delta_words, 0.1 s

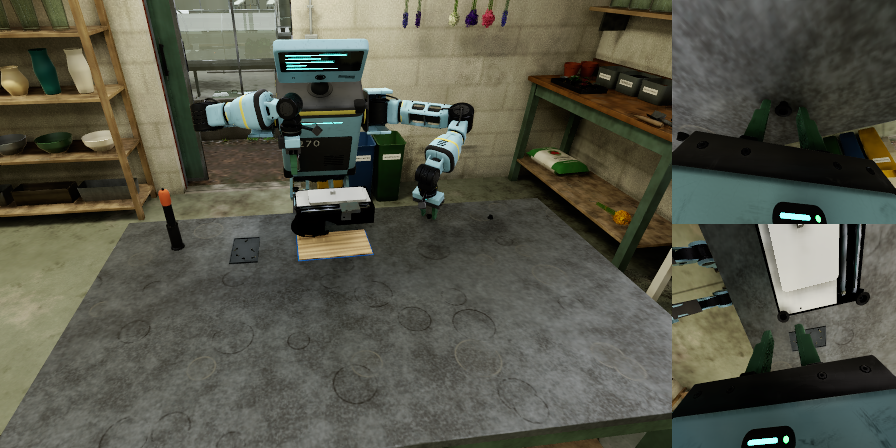R -142 554 1212, 1 100 -1, 14 -1 -99, 31. L 371 813 1342, 20 95 25, -78 0 62, 37. Base. Camera 1593, 0 54 84, 100 0 0

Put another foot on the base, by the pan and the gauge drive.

R tipaway 0 L right 0 tipaway 0 close 6
